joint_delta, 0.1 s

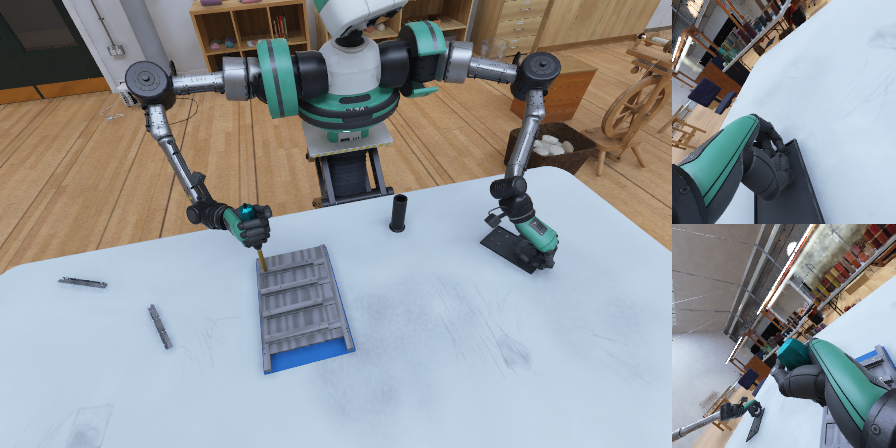R joints 2 100 -37 113 51 57 106, 422 -262 208, 7 100 4, 98 -8 16, 0, tips 36 65 102, 20 36 70, 6 34 70, -9 30 67, -20 29 65. L joints 95 62 -115 102 -148 60 -83, 559 353 4, 7 8 -99, -85 -51 -11, 0, tips 17 -37 106, 18 -57 108, 7 -44 74, -10 -40 66, -21 -39 60. Torso joints 212. Base. Camera 956 -221 694, -70 12 -71, 21 98 -5

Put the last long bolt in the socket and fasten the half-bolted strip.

R497488501493494504505500t498506496i502509485m500511487r499511486l499510481 L497496500496498499503500t500500500i500500500m500500500r500500500l500500500 B500500500
